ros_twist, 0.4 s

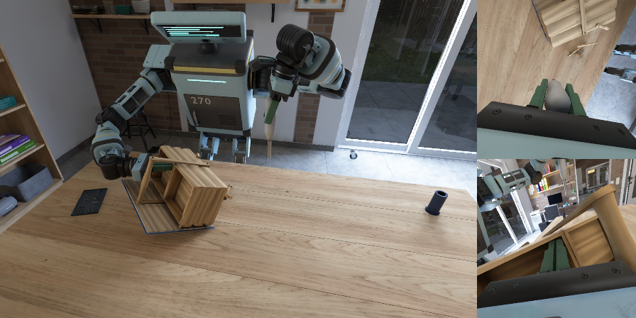R 522 -29 948, -26 97 -3, 97 26 0, 2. L 511 302 1164, 4 -26 -97, -99 -16 1, 34. Base. Camera 1213 364 1468, -82 -18 -54, -21 98 0

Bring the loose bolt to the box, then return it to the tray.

right_twist: {linear: {x: -0.001, y: 0.001, z: 0.000}, angular: {x: 0.00, y: 0.00, z: 0.00}}
right_gripper: {position: 0.005}
left_twist: {linear: {x: -0.002, y: 0.044, z: 0.000}, angular: {x: 0.00, y: 0.00, z: 0.00}}
left_gripper: {position: 0.024}
cmd_vel: {linear: {x: 0.000, y: 0.000}, angular: {z: 0.000}}
